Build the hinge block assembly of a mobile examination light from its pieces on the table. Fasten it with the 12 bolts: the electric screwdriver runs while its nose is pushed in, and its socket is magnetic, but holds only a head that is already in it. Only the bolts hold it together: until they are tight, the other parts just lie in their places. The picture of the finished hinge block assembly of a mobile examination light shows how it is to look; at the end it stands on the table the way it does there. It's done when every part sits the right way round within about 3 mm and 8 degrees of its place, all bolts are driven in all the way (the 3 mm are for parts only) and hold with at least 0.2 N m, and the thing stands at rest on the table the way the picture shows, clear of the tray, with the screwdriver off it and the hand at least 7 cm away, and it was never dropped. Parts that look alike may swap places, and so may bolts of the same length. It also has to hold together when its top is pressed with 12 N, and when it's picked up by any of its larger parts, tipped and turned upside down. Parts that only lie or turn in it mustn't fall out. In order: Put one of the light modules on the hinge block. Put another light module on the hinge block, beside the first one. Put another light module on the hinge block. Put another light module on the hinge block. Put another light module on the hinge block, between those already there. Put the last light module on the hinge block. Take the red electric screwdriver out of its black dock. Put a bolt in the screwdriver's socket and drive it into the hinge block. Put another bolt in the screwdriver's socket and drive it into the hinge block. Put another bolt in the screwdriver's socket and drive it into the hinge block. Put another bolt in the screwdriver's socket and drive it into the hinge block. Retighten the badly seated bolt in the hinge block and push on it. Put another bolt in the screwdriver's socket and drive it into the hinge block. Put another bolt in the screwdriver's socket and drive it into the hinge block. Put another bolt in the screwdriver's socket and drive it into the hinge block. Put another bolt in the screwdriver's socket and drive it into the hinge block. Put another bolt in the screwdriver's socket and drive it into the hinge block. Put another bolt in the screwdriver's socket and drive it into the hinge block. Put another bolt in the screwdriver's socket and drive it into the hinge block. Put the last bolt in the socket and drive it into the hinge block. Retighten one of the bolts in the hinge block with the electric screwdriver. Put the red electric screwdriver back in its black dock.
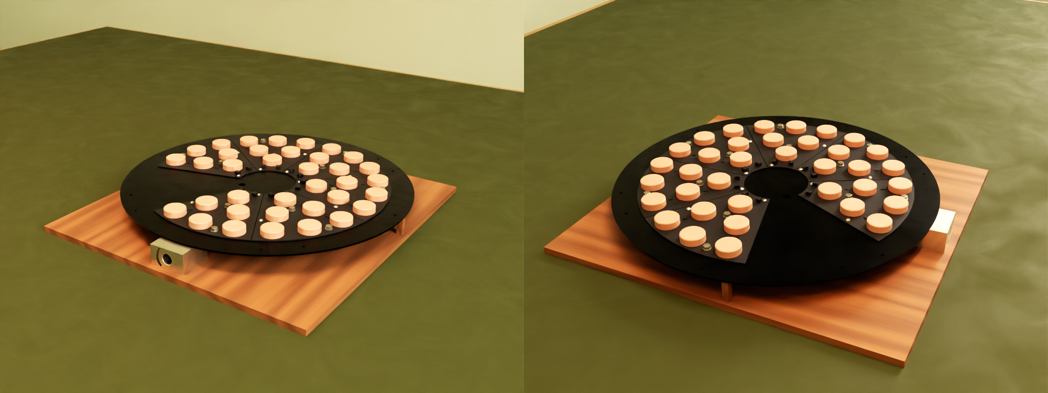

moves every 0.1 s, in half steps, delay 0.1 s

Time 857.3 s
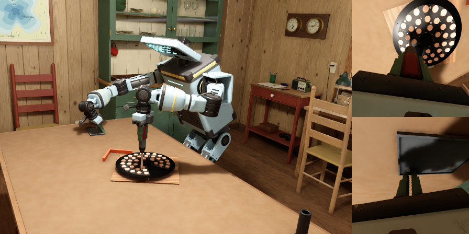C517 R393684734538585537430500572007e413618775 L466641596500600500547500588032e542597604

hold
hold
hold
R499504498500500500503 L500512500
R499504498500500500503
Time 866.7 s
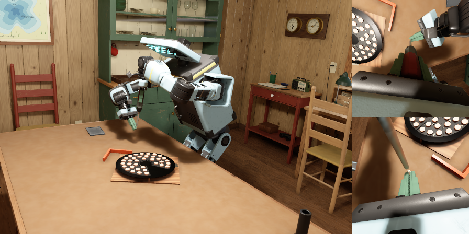C517 R449661686548575454432499427002e415628788 L456617680488599511497488599032e509586618

L500498500
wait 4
L498500501
L497504500
R501498502 L497506500501500502500
L499506498
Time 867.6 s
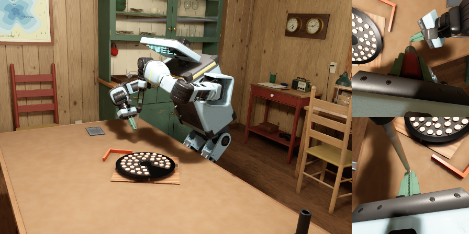C517 R449661687548575454432500427002e415628788 L455618680487599511497488599032e509587618

L500504500
L501504502
L500504503
R500498500 L500496500
hold
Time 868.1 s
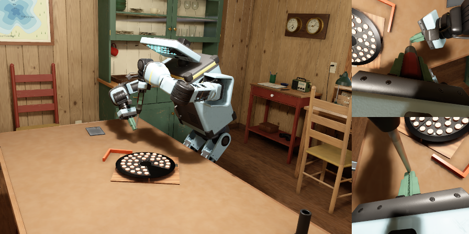C517 R449661687548575454432500427002e415628788 L455619680487599512497488599032e509588618

hold
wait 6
L500500503
hold
L498500504
L495500504498502501500
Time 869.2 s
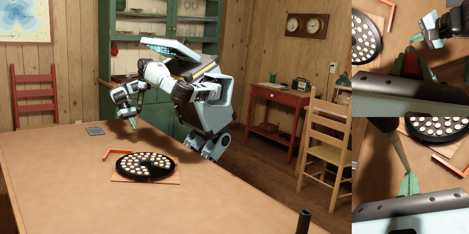C517 R449661687548575454431500427002e415628788 L455619681487598512497488599032e509588618

L495500504498506501500
L495500504497516503500
L497500503495542507500
L500500500492564509500
L500502500492572512500
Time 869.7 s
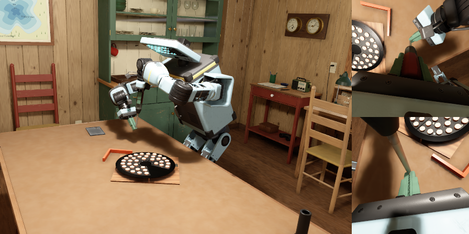C517 R449661687548575454431500427002e415628788 L454619682488599511527493596032e508588619

L500502500491574511500
L498500501492574509500
L498500501492572509500
L500500500492566509500
L500500500494554508500
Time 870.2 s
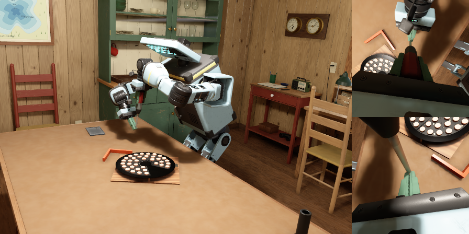C517 R449661687548575454431499427001e415628788 L454619682488599511582504558032e507591620

L500500500497530505500
hold
hold
L498500501501500502500
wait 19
R502498499500500500514
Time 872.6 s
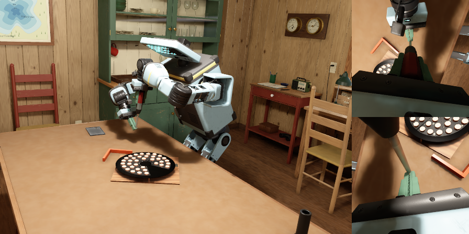C517 R449661687548575454432499427002e415628788 L454619682488599511589506546032e507591620

R502498499500500500507
R500500500
hold
L500498500
L502494499
L502490499
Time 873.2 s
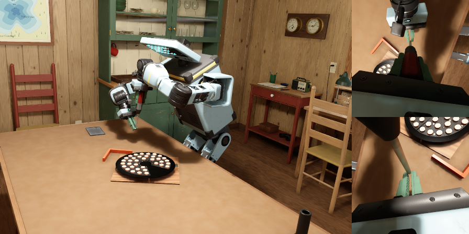C517 R449661687548575454432499427007e415628788 L454619682487599511589506546032e507591619

L502482499
L503476497
R494502508503502500500 L502478499
R485504516507504499500 L500484497
R469506532516510500500 L502492490500498500500
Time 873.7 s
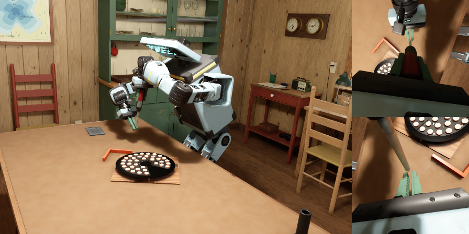C517 R448661688547576455431501428007e414627789 L455615681487598512589506546032e507589620

R454508548523514502500 L506500479500496500500
R442510561528518502500 L507504459500494497500
R431512570534522502500 L508506440499490496500e542492472
R427512574535526504500e492468539 L511510421499486496500e558480466
R428512576535526507500 L515512407499482496500
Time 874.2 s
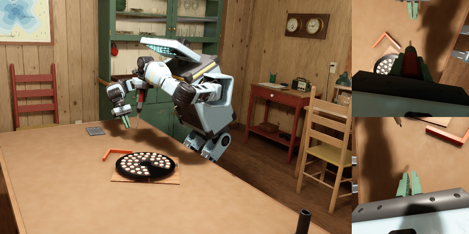C517 R433664703540586468420516443007e412621799 L456616670489599511586504552032e517588613

R427510574533526508500 L517510400499482496500
R428516576533526508500 L517518400498482494500
R425512576532528509500 L514512400498482494500
R427512577532528509500 L514512400498482494500e548502482
R425510576532528512500 L514512400496482495500
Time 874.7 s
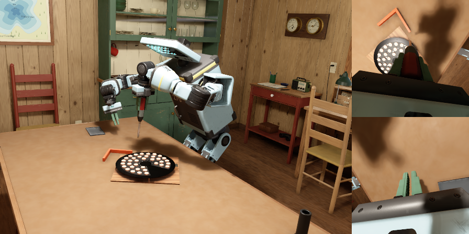C517 R413667725528595488407524472007e412614808 L460620643492599508576501566032e531590606

R427510574530528513500 L515512402496482495500
R427510577529530515500e501478520 L515514402498482494500
R428512576527530516500 L515514402499482496500
R427514574527528516500 L514512400497482497500
R428514573526528517500 L514512400496482495500
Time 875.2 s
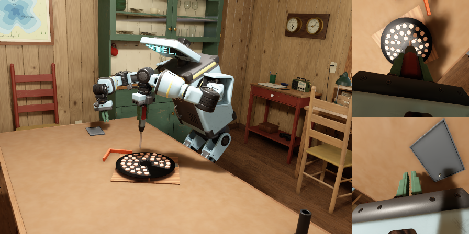C517 R393670746515598509401515505007e412610813 L464624615495600505563499578032e540592604

R438518562523524517500 L514512403496482495500
R451530551517518514500 L512514404496484495500
R468536530511512509500 L511518416496486498500
R482538516505506506500 L509522431496486498500
R492530507503502503500 L508526451497490497500
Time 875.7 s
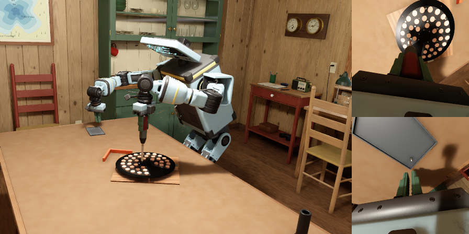C517 R379678759506597523403501525007e413612813 L468630590499600501550500587032e541593604

R498520504 L503526470499496498500
R500510500 L499522487498498501500
L500516497
L501508502
hold
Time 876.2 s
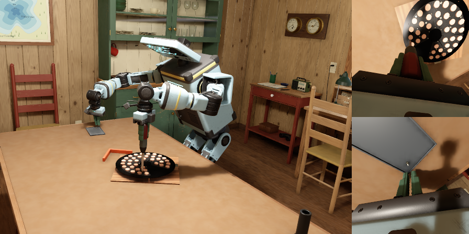C517 R379681760506597524403500525007e413613813 L468636584499600500547500588032e542595604

L498498501
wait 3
R501500502
hold
hold
R500500500 L502500499
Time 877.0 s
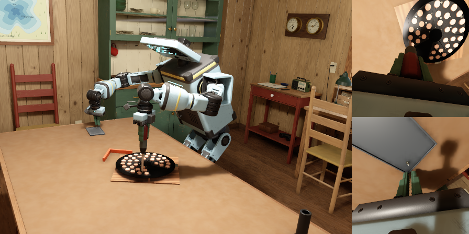C517 R379681760506597524403500525007e413613813 L468636584499600500547500588032e542595604

L502504499
L502506499
L502506499500500497500
L502506499
L500506500500500500500
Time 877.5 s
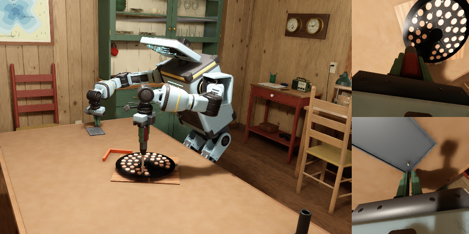C517 R379681760506597524403500525007e413613813 L469638584500600500547500588032e541596604

L500506500
L501506502
L500506500
L500498500
hold
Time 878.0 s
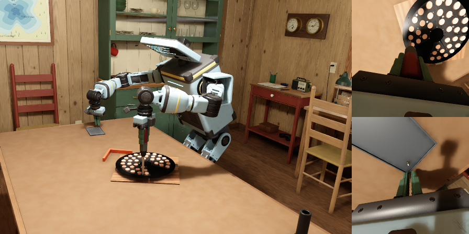C517 R379681760506597523403500525007e413613813 L469640584500600500547500588032e542597604

hold
hold
hold
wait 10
R500500500506500498500 L500500500
R500502500513500497500 L498504501
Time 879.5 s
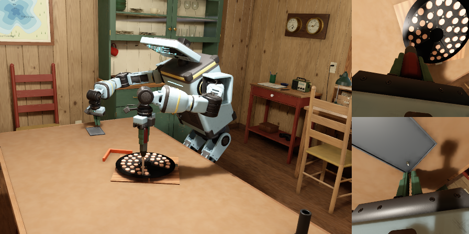C517 R379681760506597525403500525007e412613812 L469640584500600500547500588032e542597604

R500502497517500496500 L498508501
R500502497522500494500 L500512500
R500504497524500495500 L500512500
R497504497524502495500
R497504497522502494500 L500510500
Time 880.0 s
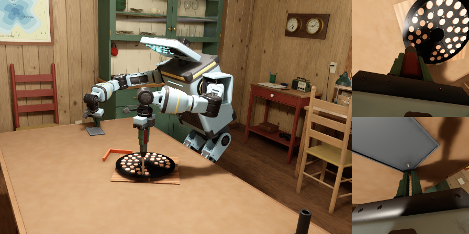C517 R379682760512589544403500526007e411614799 L469641584500600500547500589032e542597604

R499504496517500496500
R499506496
R499506493503500500500
R499508493
R498508494 L500510500
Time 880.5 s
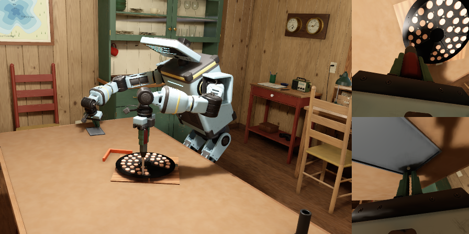C517 R379684758514585551403500526007e411616793 L469641584500600500547500589032e542597604

R498506494
hold
R500504497
L500510500
hold
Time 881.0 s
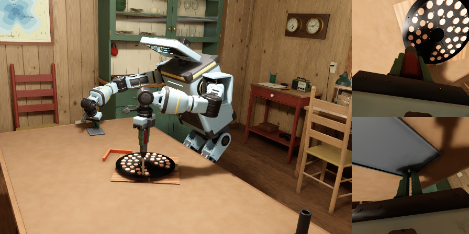C517 R378684758513585551403500526007e411616792 L469641584500600500547500589032e542597604

R499502498500500500503
R499502498500500500503 L499510498
R497502500500500500497
hold
hold
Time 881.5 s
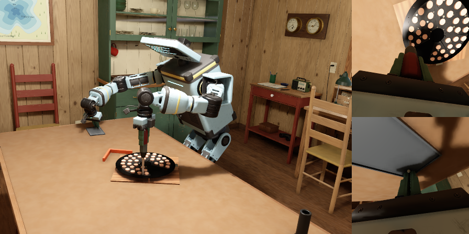C517 R378684757514585551403500526004e411616791 L469641584500600500547500589032e542597604

L500510500
R500502500
hold
hold
R500502500500500500495
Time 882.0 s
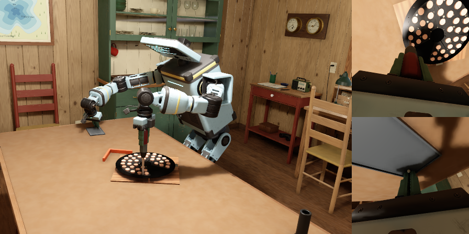C517 R378684757513585551403500526003e411616792 L469641584500600500547500589032e542597604

hold
hold
L500510500
hold
hold
